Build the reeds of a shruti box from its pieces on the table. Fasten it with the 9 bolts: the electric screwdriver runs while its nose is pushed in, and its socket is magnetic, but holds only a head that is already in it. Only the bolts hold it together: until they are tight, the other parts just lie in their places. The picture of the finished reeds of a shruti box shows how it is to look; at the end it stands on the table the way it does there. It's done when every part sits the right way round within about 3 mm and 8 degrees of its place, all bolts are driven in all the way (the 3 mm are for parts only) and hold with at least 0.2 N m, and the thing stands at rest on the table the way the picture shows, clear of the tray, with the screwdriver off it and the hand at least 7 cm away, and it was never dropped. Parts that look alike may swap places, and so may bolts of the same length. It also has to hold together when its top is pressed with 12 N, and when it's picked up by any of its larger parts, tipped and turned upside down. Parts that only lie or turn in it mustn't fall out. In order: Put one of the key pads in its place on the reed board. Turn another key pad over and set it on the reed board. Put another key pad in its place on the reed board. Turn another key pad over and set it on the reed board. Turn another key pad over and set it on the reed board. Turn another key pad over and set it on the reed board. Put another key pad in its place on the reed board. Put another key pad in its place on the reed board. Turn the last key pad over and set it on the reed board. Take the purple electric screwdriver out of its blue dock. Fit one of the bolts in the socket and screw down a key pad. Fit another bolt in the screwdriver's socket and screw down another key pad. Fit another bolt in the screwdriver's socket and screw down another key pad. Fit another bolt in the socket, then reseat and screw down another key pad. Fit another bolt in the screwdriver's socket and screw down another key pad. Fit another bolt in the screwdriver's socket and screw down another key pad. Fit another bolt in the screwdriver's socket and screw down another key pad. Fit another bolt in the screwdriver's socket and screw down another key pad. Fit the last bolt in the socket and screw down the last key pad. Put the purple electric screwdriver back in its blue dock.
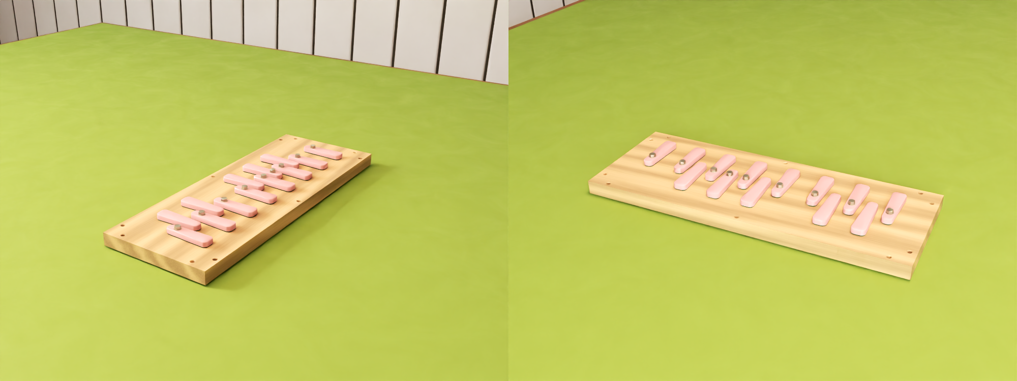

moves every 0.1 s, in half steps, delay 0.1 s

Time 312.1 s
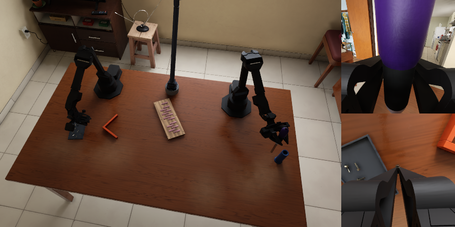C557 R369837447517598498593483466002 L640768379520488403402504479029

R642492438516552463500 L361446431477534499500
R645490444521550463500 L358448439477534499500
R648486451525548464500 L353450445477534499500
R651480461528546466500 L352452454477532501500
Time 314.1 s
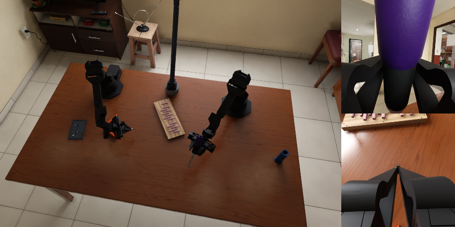C557 R439831438567571519531497405002 L524767374446458427419504558029

L369472585485528514500
L372472591485528514500
L375472596484528516500
L379476601486528517500
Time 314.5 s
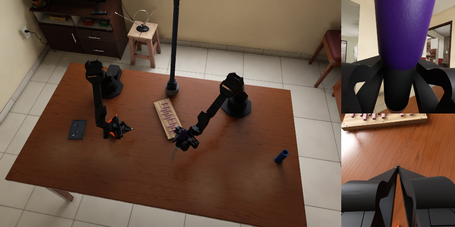C557 R439831438567571519531497405002 L503770387437453438428504570029

L387480604486528517500
L392480608487528515500
L398480609489528516500
L402480615489528516500
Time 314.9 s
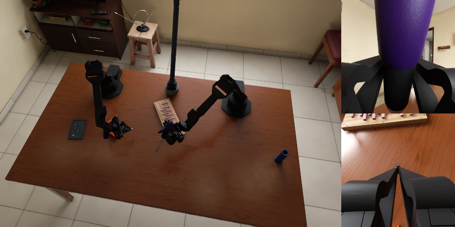C557 R439831438567571519531497405002 L485773403431448450439504579029

L406480622489528519500
L412480629489526519500
L418480633491526520500
L427482632492526519500
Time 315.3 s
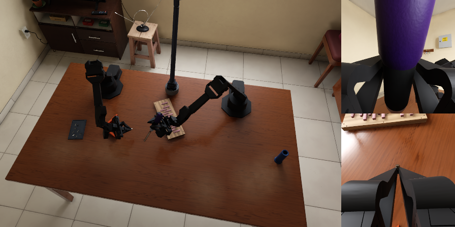C557 R439831438567571519531497405002 L470777421427443461451503587029

L435480623492524519500
L449478606493522517500
L463474586494518515500
L476470563495512514500
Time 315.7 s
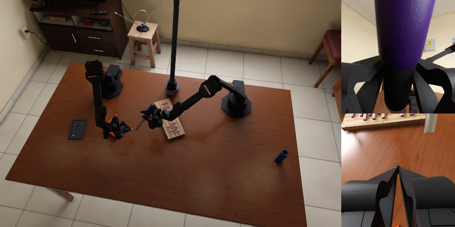C557 R439831438567571519531497405002 L460780439425440472462503593029

L487466544495508514500
L494462530
L498460520496504512500
hold
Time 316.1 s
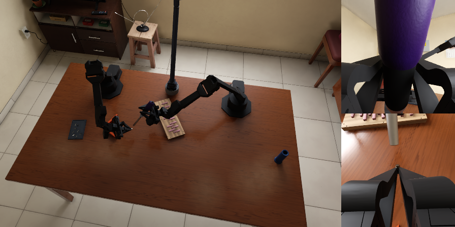C557 R439831438567571519531496405002 L458782444425439475466503594029

hold
hold
hold
hold
hold
L507454505
L508450503496500512500
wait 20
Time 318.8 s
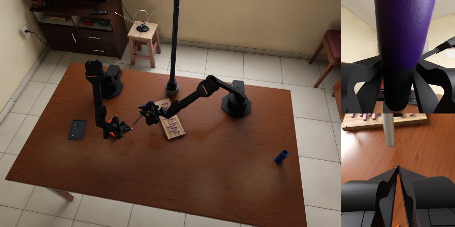C557 R439830437567571519531496405002 L458781445425438475466503594029

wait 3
R509462497
R511458505493500500500
R512452511
R513452513
R512456511
